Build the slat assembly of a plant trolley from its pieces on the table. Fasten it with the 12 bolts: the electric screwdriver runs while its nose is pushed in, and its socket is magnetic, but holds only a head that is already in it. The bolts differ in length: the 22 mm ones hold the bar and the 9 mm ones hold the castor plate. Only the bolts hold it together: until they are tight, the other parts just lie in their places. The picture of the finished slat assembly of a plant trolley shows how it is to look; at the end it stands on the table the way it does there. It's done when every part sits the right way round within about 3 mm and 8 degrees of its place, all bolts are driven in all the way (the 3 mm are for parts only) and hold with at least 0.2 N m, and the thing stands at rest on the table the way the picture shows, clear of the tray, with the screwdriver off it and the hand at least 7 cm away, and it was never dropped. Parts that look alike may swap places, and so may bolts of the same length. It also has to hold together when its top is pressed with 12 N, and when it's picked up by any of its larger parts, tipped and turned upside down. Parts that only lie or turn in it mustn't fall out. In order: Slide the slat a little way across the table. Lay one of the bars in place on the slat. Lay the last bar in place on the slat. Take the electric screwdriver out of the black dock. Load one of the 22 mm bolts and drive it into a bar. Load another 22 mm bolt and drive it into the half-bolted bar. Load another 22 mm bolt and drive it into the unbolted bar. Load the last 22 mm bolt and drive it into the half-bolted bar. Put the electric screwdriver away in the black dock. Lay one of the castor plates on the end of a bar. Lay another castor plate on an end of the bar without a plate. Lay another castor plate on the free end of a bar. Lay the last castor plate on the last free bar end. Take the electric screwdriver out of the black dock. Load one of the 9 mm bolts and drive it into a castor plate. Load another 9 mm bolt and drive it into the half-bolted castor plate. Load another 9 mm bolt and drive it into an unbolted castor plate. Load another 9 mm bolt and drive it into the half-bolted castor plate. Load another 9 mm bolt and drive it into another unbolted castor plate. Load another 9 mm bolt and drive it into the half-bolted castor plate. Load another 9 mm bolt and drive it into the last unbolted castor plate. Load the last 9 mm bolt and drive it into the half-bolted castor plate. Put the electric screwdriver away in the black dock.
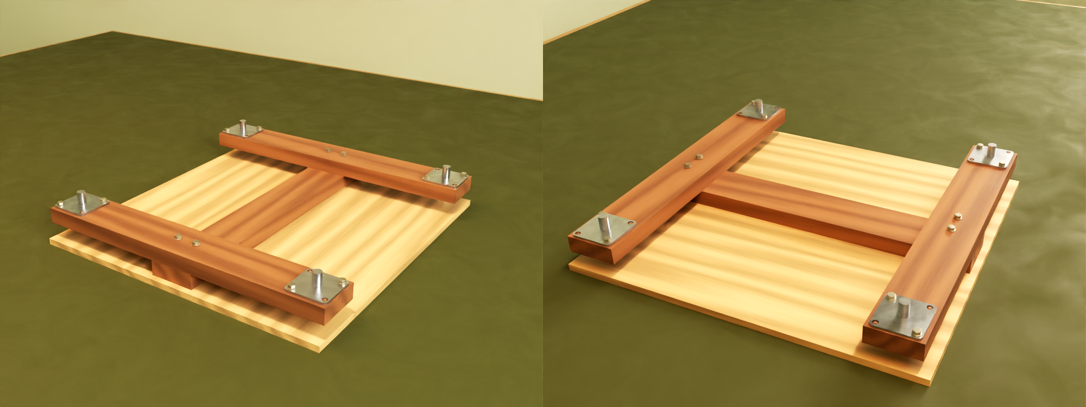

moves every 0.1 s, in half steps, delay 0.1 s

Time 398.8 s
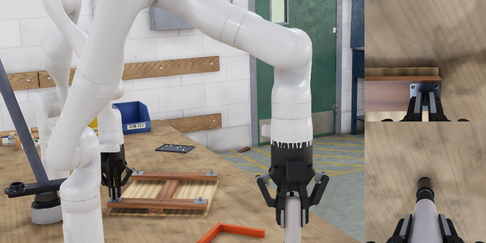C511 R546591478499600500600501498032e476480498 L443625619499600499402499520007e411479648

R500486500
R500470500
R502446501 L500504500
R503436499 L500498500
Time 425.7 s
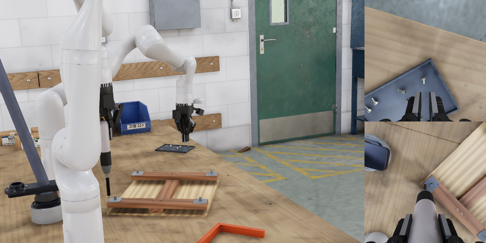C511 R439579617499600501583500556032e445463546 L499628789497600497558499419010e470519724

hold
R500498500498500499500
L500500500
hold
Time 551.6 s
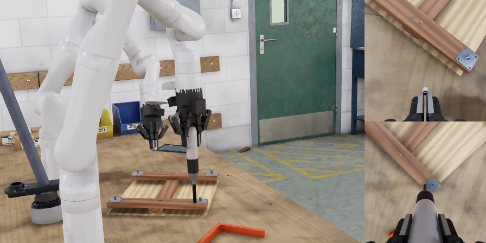C511 R502584604500600501583500556032e467467542 L469613709505589454411483457002e423477731

hold
hold
hold
hold
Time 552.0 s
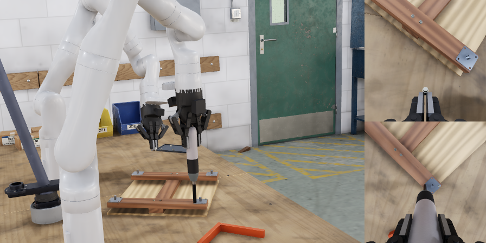C511 R502584604500600501583500556032e467468543 L469613709505589454411483457002e423477731

hold
hold
hold
hold
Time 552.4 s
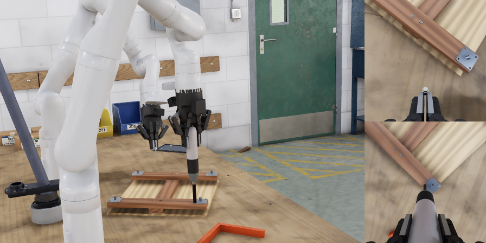C511 R502584604500600501583500556032e467468543 L469613709505589454411483457002e423477731

hold
hold
hold
hold
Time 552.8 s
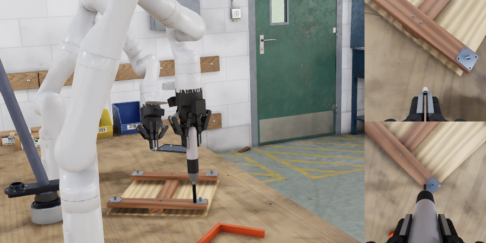C511 R502584604500600501583500556032e467468543 L469613709505589454411483457002e423477731

hold
hold
hold
hold
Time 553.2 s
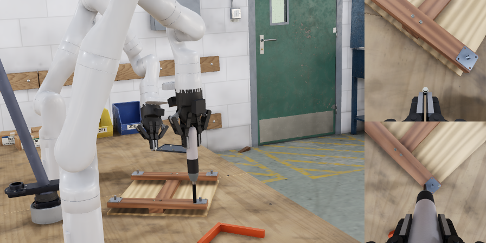C511 R502584604500600501583500556032e467468543 L469613709505589454411483457002e423477731

hold
hold
hold
hold
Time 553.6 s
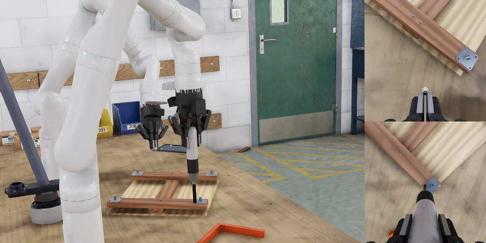C511 R502584604500600501583500556032e467468543 L469613709505589454411483457002e423477731

hold
R501504498
R500498500
R500496500500496500500
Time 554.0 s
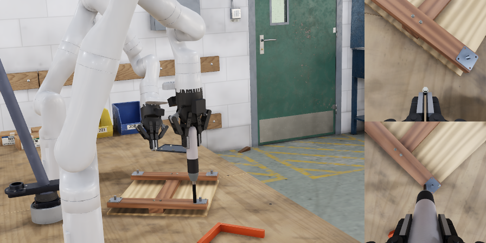C511 R502583604499600501583500556032e468468542 L469613709505589454411483457002e423477731

R500498500500490500500
R500496500500490500500
hold
R500492500
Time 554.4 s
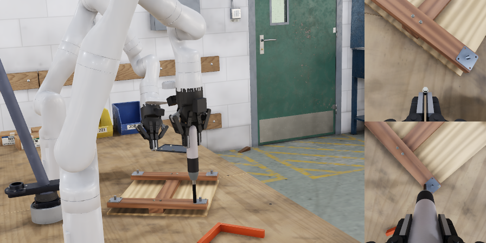C511 R502583604499600501579500561032e468468542 L469613709505589454411483457002e423477731

R500490500
R500486500
R500484500
R498474504
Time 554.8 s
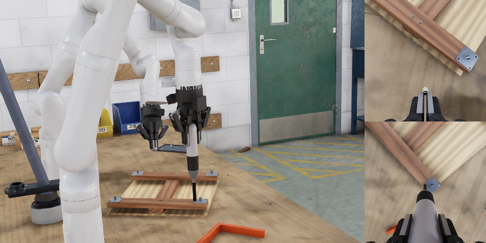C511 R502581604499600500579500561032e466467542 L469613709505589454411483457002e423477731

R497460512502502501500
R491460537507508503500
R483470567515516506500
R473482586520522510500
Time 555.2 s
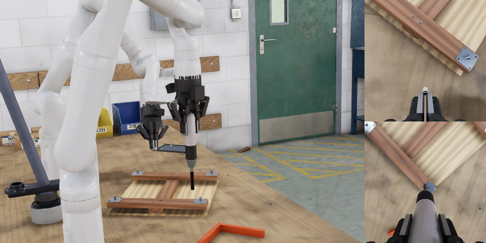C511 R501574609498600505582499557032e464466542 L469613709505589454411483457002e423477731

R473484593521524511500
R472486594521524511500
R472488594521524511500
R472488594521524513500
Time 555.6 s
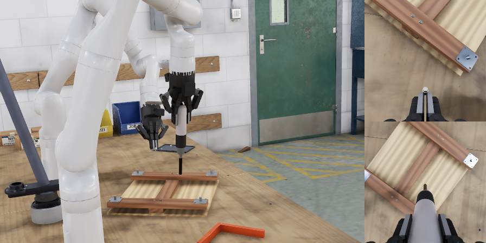C511 R494571632492597522592499539032e469468546 L469613709505589454411483457002e423477731

R471488596522524515500
R469490596522522515500
R470488594522522515500
R470488594521522517500
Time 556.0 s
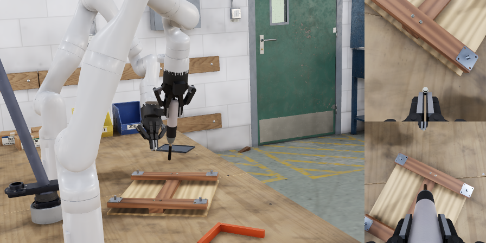C511 R488569652486591538597505523032e473470552 L469613709505589454411483457002e423477731

R470488594521522517500
R472494590518520518500
R475500587517518516500
R481512568511512511500
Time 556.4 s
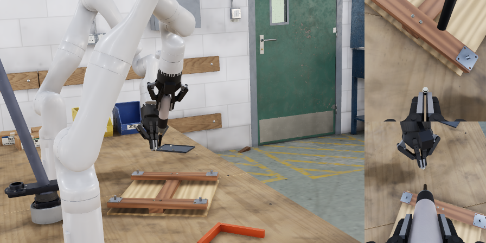C511 R483568669482584550598515511032e477473557 L469613709505589454411483457002e423477731

R486520544507506505500
R494524526
R496522516
R498514510
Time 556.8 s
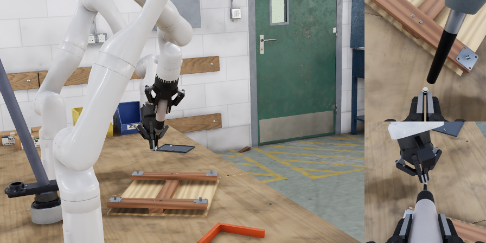C511 R480574678481582554598518507032e481477565 L469613709505589454411483457002e423477731

R497506507
R499504502 L500498500
hold
hold
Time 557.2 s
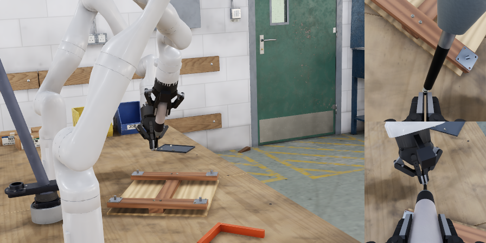C511 R479575679481582554598518507032e482477566 L469613709505589454411483457002e423477731

R502496501502500501500
hold
hold
hold
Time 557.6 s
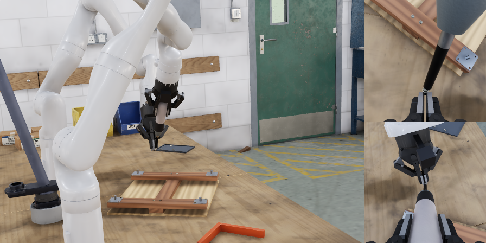C511 R480575679481581555598518508032e482477565 L469613709505589454411483457002e423477731

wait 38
L503498499498498499500
L503496499
L501496498500500500500
L501496498
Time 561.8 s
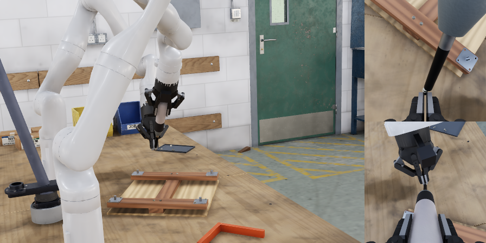C511 R480575679481581555598518508032e482477565 L469612709505589454411483457002e422477731

L500496496
hold
L497498497501502498500
L496498498502504494500
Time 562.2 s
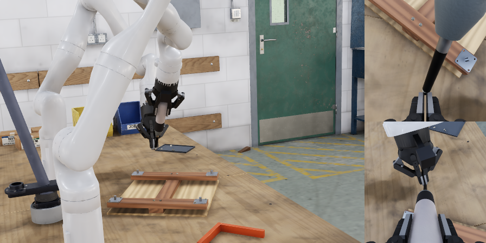C511 R480575679481581555598518507032e482477565 L469612708505589454411483457002e422477730

L496498498503508488500
R500500500503490493500 L500498500503510486500
R500500500508470480500 L503498499505510487500
R500500500510456470500 L503498499505510487500
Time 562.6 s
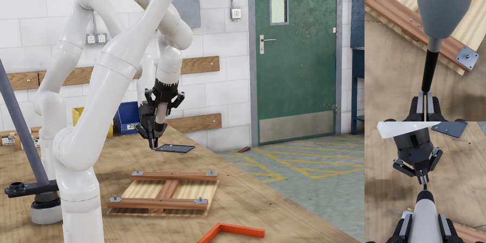C511 R480575679480581555598511518032e483478565 L469612708510589457407493463002e418475730

R501498503511452468500 L504498502503510486500
R499500502513450469500 L502498501502506490500
R500500500513450469500 L502498501
R500500500513452469500
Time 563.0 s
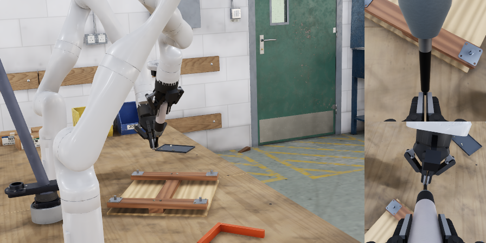C511 R480574680480582554587488549032e487480564 L469612708515590458406500467002e416474731

R499500502511452468500 L500498500
R500498500511452468500
R503498499512452470500
R502500501508468482500e526516495
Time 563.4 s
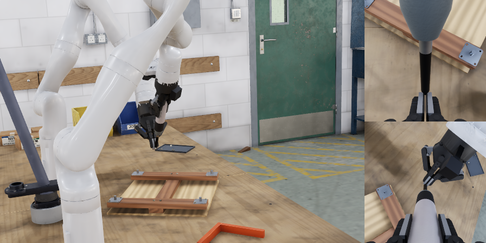C511 R479574680481582554558465573032e491482563 L470611708515589458406500467002e416474731

R500498500501496498500
R498498499498510506500
hold
hold
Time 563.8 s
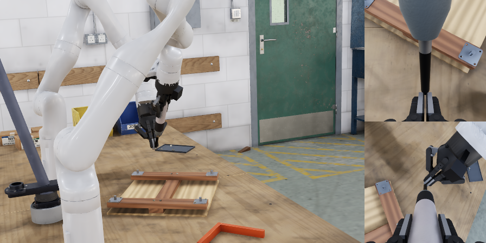C511 R479574680481582554553462576032e493483562 L470611708515589458406500467002e416474731

hold
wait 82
L501500498500502500506
hold
L500500500500500500500
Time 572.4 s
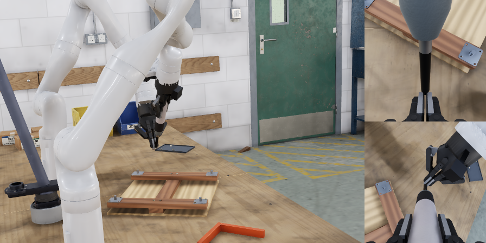C511 R479575680481582554553463576032e493483562 L470611708514589458405500468013e416474731

hold
R502496501
R503494499 L500500500
R502488494 L499500502
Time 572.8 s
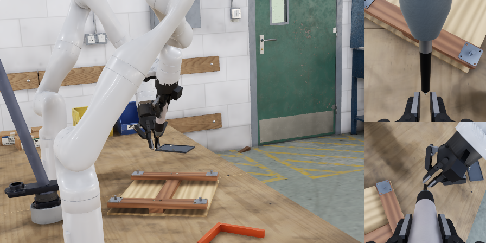C511 R479574680481582554553463576032e493483562 L470611708515589458405500467012e416474731

R503482488 L497498507
R498480488497502501500 L494494515
R485488494490506503500 L493490523
R468494500482512501500 L494492530503502499500
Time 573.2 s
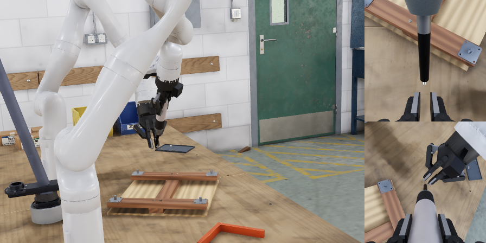C511 R479571678481583553555464576032e491481561 L469611710515589458405500467012e414474731

R454496503472518499500 L502498542507506499500
R445494503466522499500 L509504558512512496503
R443492502464522498500 L512510576518516494503
R443492502467524495500 L513512590521518496503
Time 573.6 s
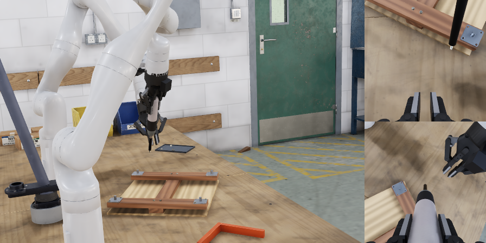C511 R469571678486593535565482574032e478478576 L469610721515592463404505473012e414474733

R442494504466526493500 L517512596523520497503
R440498503466526493500 L518512598526522495503e519510506
R442504504466526493500e435526590 L517512600526522495503
R451512504473522493500 L518512598525522497494
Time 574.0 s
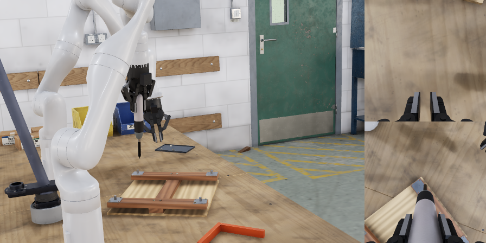C511 R457570679495599512578496563032e465482594 L473613742513596477401511490015e418477736

R466524503483512495500 L519512601527522498500
R486532503493506497500 L517514600526522500500
R497530501 L517512600526522500504
R498522499 L519512601525522502500
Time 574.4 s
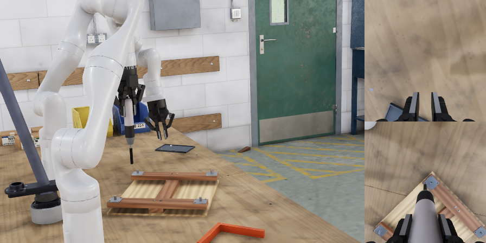C511 R451576679499600500583501556032e461486602 L476616763512599493401513509008e422481740

R500514500 L518510603525522502500
R503508499 L517510600525522502500
L516510602526522504500e530522512
R500498500 L516516597524522504500
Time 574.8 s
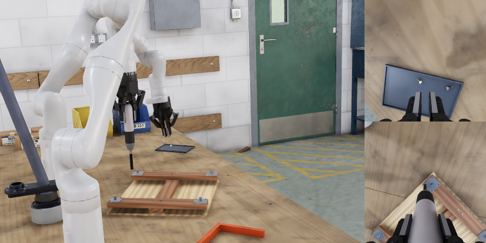C511 R451579679499600500583501556032e461486602 L480618782511599507404509525009e425484743

L515532584520518504500
L509546567518514503500
L508552534
L504542510
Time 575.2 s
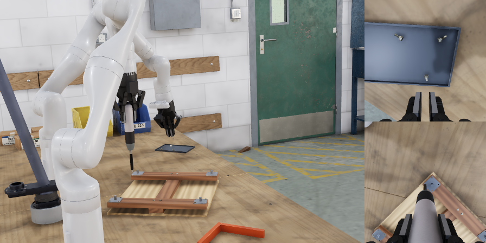C511 R451579679499600501583501556032e461486602 L483626802510597521408501540009e433493750

L501522498502500501500
L499506497
hold
hold
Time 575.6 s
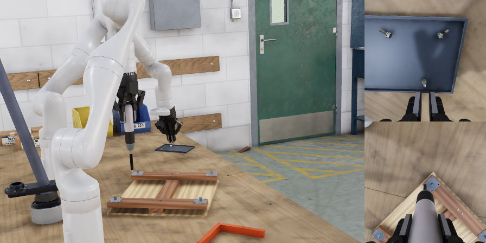C511 R451579679499600501583501556032e461486602 L483631802510597522408500540009e435495750

hold
hold
hold
hold
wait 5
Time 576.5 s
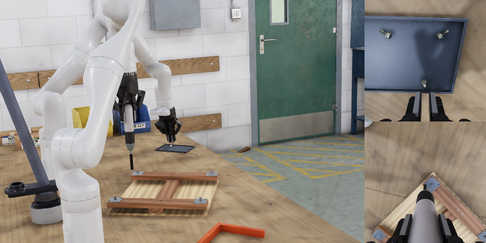C511 R451579679499600501583501556032e461486602 L483630802510597522408500540009e435495750

hold
hold
hold
hold
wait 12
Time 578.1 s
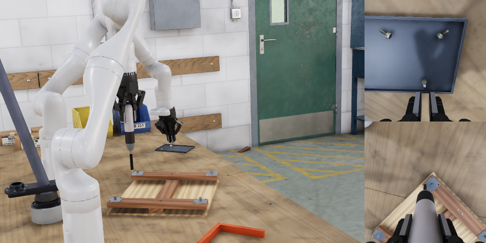C511 R451579679499600501583501556032e461486602 L483630802510597522408500540009e435495750

hold
hold
hold
hold
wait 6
